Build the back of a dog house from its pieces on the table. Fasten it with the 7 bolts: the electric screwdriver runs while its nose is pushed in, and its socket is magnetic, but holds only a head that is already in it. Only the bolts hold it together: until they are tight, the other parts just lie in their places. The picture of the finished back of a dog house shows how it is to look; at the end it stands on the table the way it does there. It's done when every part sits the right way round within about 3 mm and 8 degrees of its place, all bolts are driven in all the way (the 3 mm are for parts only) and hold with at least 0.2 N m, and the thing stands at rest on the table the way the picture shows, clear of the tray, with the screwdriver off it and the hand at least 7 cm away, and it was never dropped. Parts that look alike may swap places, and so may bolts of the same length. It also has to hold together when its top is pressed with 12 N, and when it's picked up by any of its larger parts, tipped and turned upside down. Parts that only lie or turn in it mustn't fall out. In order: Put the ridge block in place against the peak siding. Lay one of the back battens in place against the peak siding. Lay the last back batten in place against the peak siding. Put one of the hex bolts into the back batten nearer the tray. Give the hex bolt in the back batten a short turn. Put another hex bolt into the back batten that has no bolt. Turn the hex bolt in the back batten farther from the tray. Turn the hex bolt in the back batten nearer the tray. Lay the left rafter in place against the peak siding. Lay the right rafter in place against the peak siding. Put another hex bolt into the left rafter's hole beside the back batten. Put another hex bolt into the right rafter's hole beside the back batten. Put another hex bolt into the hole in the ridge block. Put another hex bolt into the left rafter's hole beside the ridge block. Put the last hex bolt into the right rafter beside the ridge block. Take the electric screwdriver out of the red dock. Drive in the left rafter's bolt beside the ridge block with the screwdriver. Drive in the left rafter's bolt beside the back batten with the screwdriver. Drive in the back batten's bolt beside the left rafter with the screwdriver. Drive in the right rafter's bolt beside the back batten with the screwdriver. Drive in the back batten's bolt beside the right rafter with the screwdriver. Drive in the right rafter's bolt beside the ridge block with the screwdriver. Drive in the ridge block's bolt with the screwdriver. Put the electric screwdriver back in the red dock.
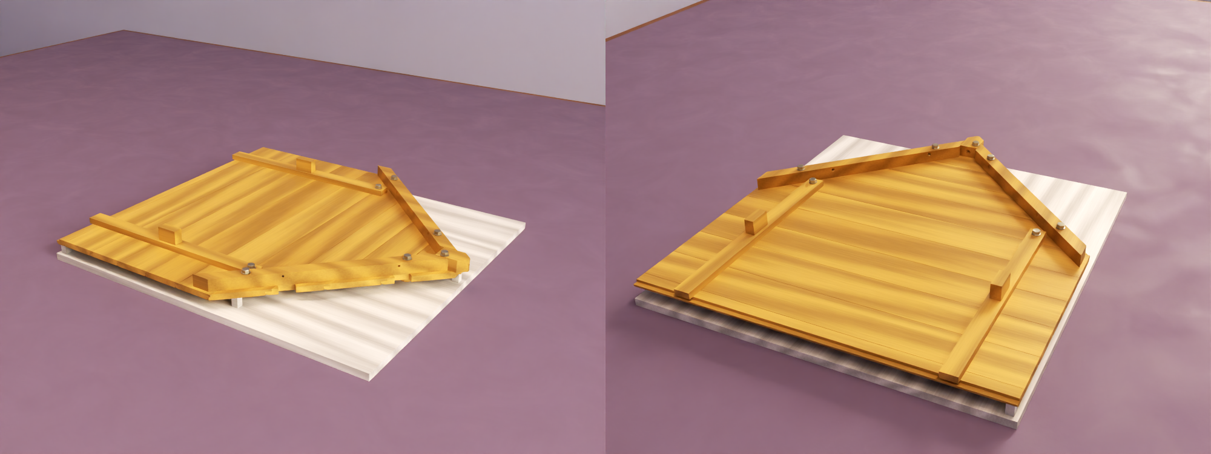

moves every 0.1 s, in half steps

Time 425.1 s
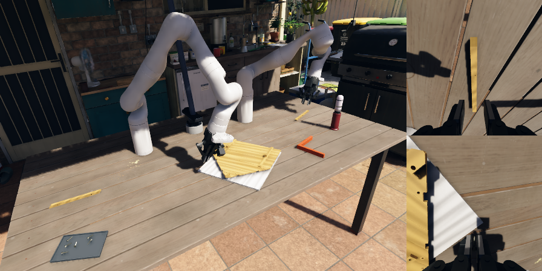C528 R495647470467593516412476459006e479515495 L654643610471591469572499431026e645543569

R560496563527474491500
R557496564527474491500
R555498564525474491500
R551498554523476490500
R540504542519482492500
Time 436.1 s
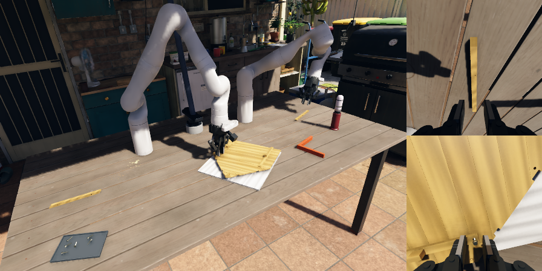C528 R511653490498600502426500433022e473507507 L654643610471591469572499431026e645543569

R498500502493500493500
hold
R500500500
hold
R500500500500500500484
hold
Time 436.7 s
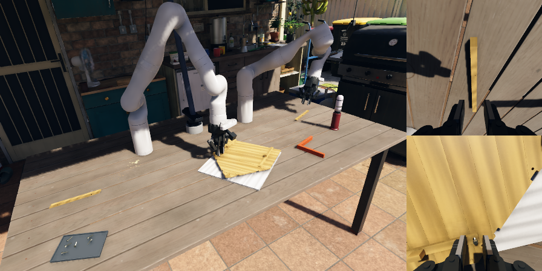C528 R511653491500600500426500433022e472506509 L654643610471591469572499431026e645543569

hold
hold
hold
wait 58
R500500502498500500500
R500500502490500497500
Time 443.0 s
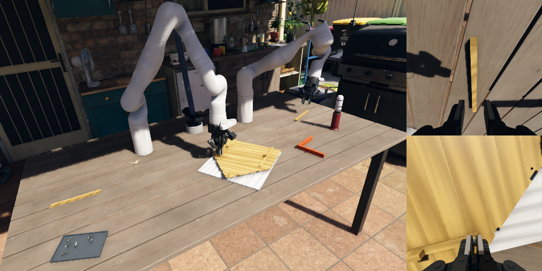C528 R511653491500600499426499433006e472506509 L654643610471591469572499431026e645543569

R500498502485502494500
R500500502490510497500
R500502500496516500500
R500502498498518500500
R500502496500518500500
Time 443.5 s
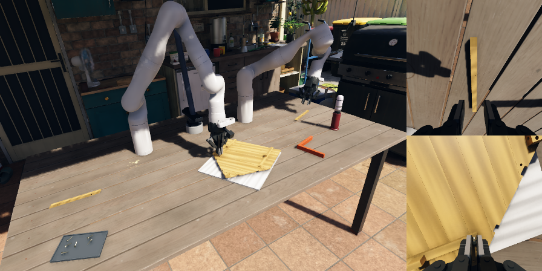C528 R511653491502600492418497442006e472505517 L654643610471591469572499431026e645543569

R500502496500518500500
R498502498500518500500
R498504498500520500500
R498504500500520500500
R500502500498518500500
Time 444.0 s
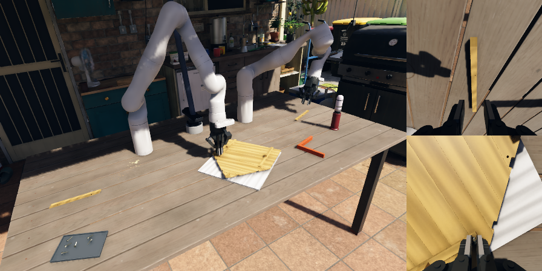C528 R510653491501600493410497456006e473506519 L654643610471591469572499431026e645543569

R500502502498518502500
R502502502500518502500
R502502500500518500500
R502502500500518500500
R502502498500518500500
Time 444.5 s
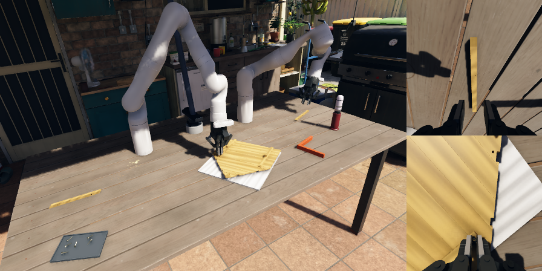C528 R510653491498600492404496474006e475507522 L654643610471591469572499431026e645543569

R502502498500518500500
R502502496500518500500
R500502498500520498500
R500502498498518498500
hold
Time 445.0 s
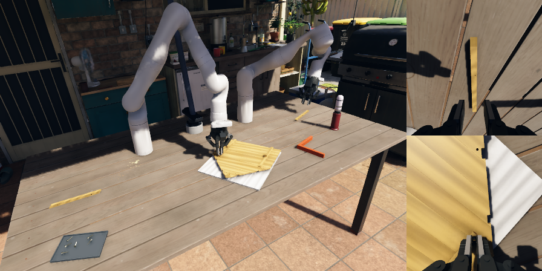C528 R510653491498600493401497489006e475507524 L654643610471591469572499431026e645543569

R500502498500502500507
hold
hold
hold
hold
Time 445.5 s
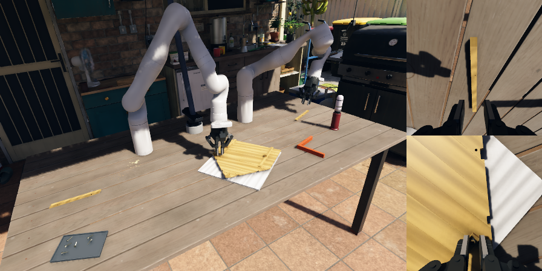C528 R510653491498600493401497490013e476508523 L654643610471591469572499431026e645543569

hold
hold
hold
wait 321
R500496500
R500490500
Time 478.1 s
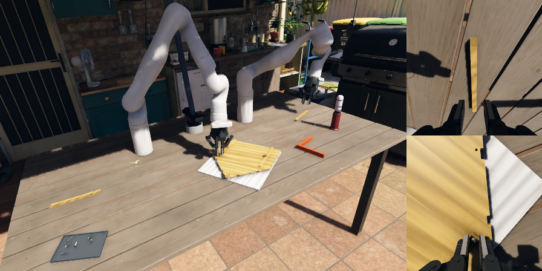C528 R510653491498600493401497490013e476507523 L654643610471591469572499431026e645543569

R500480502e488492515
R500470502
R492472495
R480482484502502500500
R457494467504504500500
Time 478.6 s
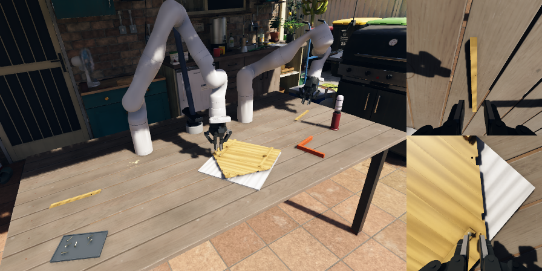C528 R507647490498600493401497490013e471504525 L654643610471591469572499431026e645543569

R443500452506504501500
R428504442510504501500
R422502435510506499500
R417502431510506497500
R417502431510506497500
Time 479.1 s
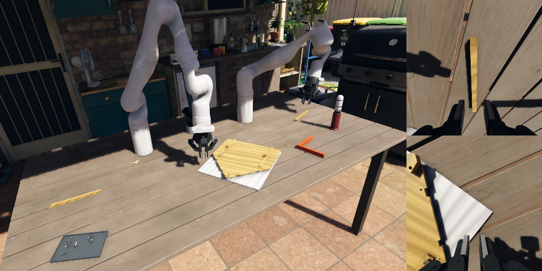C528 R489648474498600501400498495013e463501507 L654643610471591469572499431026e645543569

R415504433510506499500
R415504433510506501500
R417504433510506501500
R419504431508506499500
R417504433508506499500
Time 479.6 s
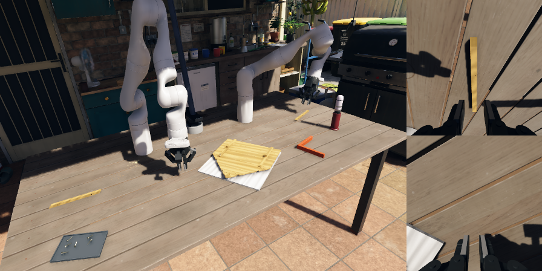C528 R466649456499599510400499500013e453501488 L654643610471591469572499431026e645543569

R419502431510506499500
R419502431510506499500
R415504431510506499500
R415504433508506499500
R415504433510506501500
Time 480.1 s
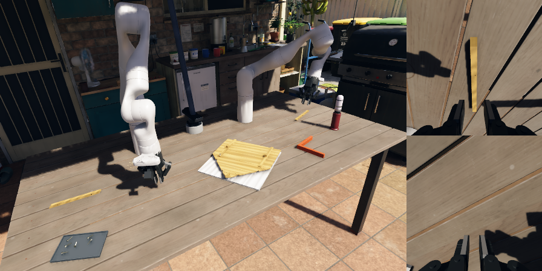C528 R444650438501598519400501505013e442506470 L654643610471591469572499431026e645543569

R419504431510506501500
R419504431510508499500
R419504431508508499500
R417506433508506499500e462546438
R417506433510504499500
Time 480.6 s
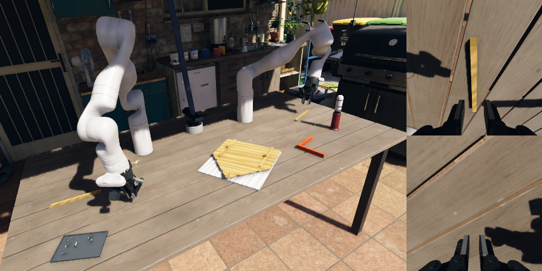C528 R422651420503596527401500511013e431516453 L654643610471591469572499431026e645543569

R417504431510506499500
R419502429510506499500
R419504433510506499500
R420504435508506499500
R422504435508506499500
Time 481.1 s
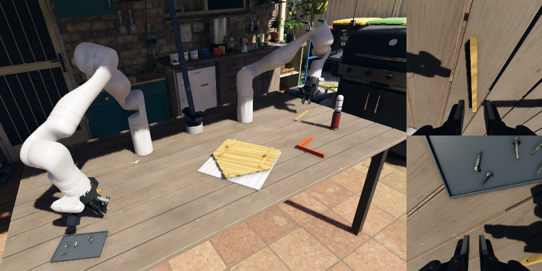C528 R399651402506593536401500516013e417533437 L654643610471591469572499431026e645543569

R432504440508506499500
R439506449508504499500
R447504452506504499500
R452506457504504500500
R458508461504504500500
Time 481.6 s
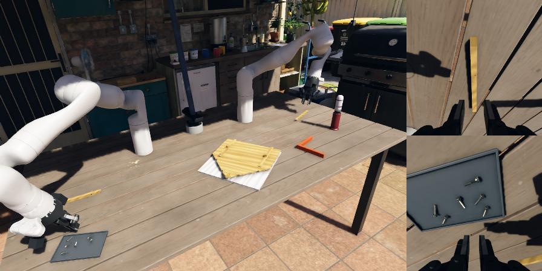C528 R382652388508591541402499521013e402554426 L654643610471591469572499431026e645543569

R471514473
R485520486502500498500
R499518494
R500516498
R500510498
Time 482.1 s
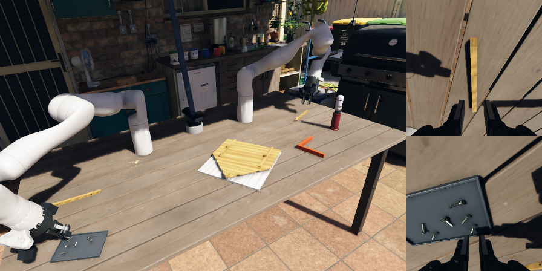C528 R378656384509590543402499521013e396565423 L654643610471591469572499431026e645543569

hold
hold
hold
R500500500
hold
hold
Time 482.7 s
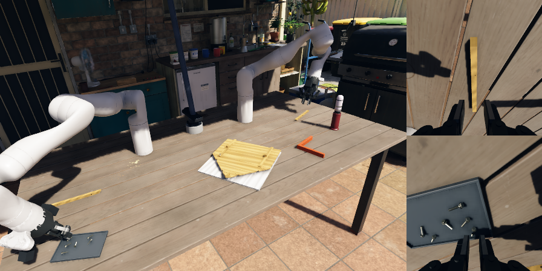C528 R378657384509590543402499521013e396565423 L654643610471591469572499431026e645543569

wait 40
R500502500
R500506498
R500512498
R500514500
R500512500
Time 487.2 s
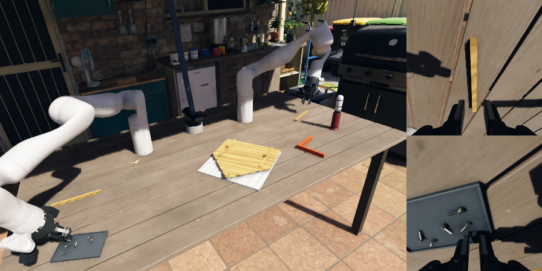C528 R378659384509590543402499521013e396567423 L654643610471591469572499431026e645543569

R500508500
hold
hold
R500500500500500502494
hold
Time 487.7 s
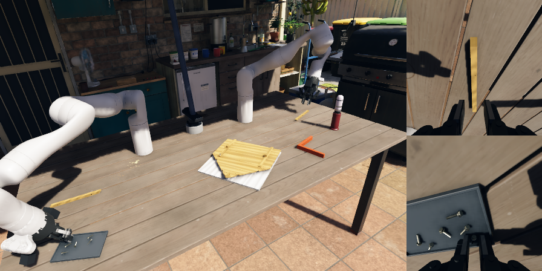C528 R378660384508590543402499521013e396567423 L654643610471591469572499431026e645543569

R502500500500500500500
hold
R500502500500500500497
hold
hold
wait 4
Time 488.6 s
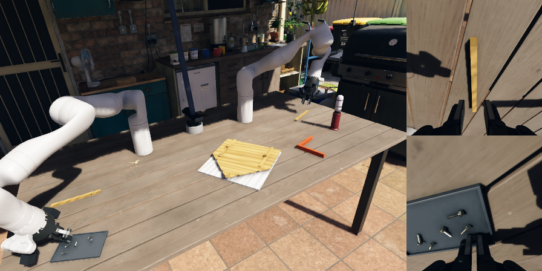C528 R378660384508590543402499521006e396567423 L654643610471591469572499431026e645543569

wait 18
R500498502
R500492502
R500478500
R502462498
R512464503496496498500
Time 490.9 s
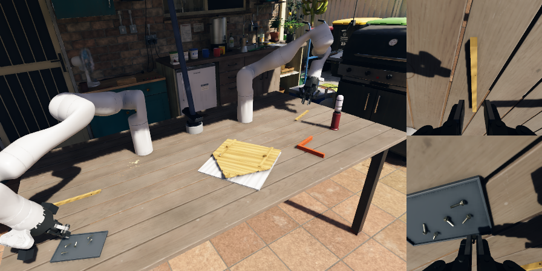C528 R379654384508590543402499521006e397564423 L654643610471591469572499431026e645543569

R527478511495492493500
R544490519493488489500
R556494526489484489500
R565496529487482487500
R575496534486478484500e544420537
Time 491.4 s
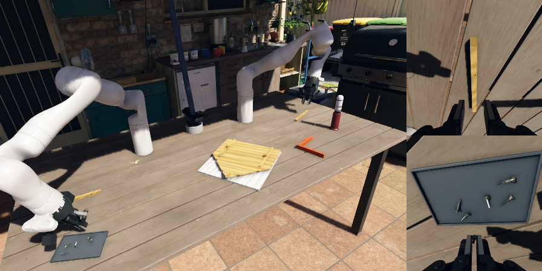C528 R393653390513593536401511507005e405546430 L654643610471591469572499431026e645543569

R578498541484476482500
R588496542482474482500
R590496544482474480500
R596494542482474480500
R592494542482474480500
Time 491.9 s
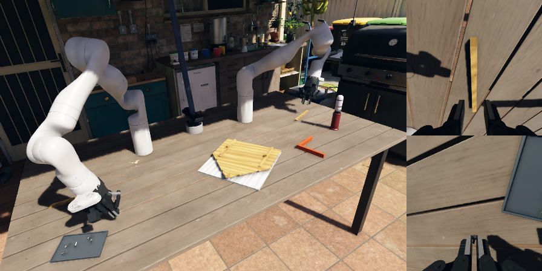C528 R418652401522594525406527480005e412526441 L654643610471591469572499431026e645543569

R596494542482472480500
R592496544482474480500
R594494544480474478500
R592494544480474478500
R592494542482474480500
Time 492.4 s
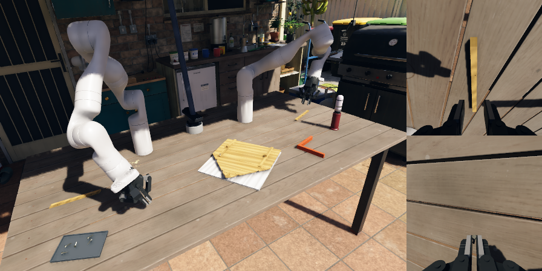C528 R441651412534593516420537454005e412515451 L654643610471591469572499431026e645543569

R592496542482474480500
R594496544482472478500
R594498544482472478500
R596496544480474478500e490498503
R594496542480474478500
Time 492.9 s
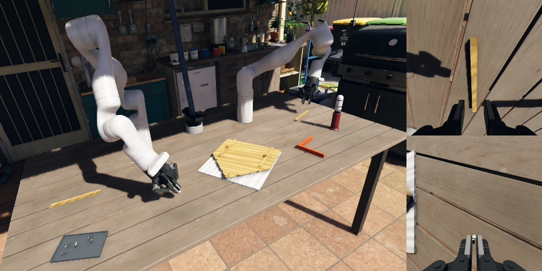C528 R468650423547587511442540429005e410513454 L654643610471591469572499431026e645543569

R594496542482474478500
R592498544482474478500
R594498544482474478500
R592496544482474478500
R594496544482474478500
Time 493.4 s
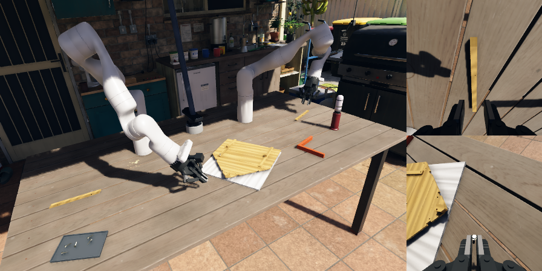C528 R494648436560579511471535411005e406519448 L654643610471591469572499431026e645543569

R594496544482474478500
R594496544482474478500
R594496544480474478500
R594496544480474478500
R596494544482474478500
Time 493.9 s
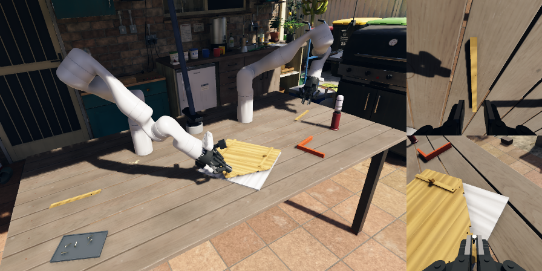C528 R522647450572568516503520402005e405536435 L654643610471591469572499431026e645543569

R598496543482472478500
R596496544482472478500
R592498544482474478500
R586498541484476480500
R571502532488482485500
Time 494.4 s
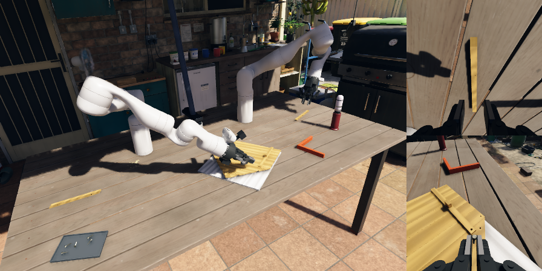C528 R546645462579557525529501404005e417556425 L654643610471591469572499431026e645543569

R552506524491486487500
R529518513495492491500
R513522505496496496500
R504520502
R500518498
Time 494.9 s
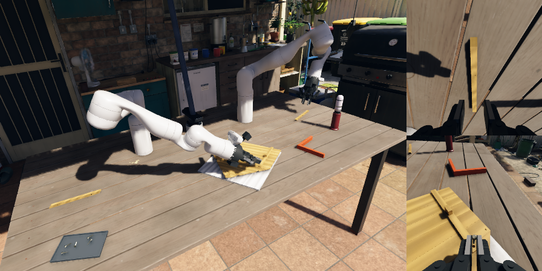C528 R552649465580554527535495406005e422566422 L654643610471591469572499431026e645543569

R500512498
R500506498
hold
hold
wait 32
R500500500502500500500
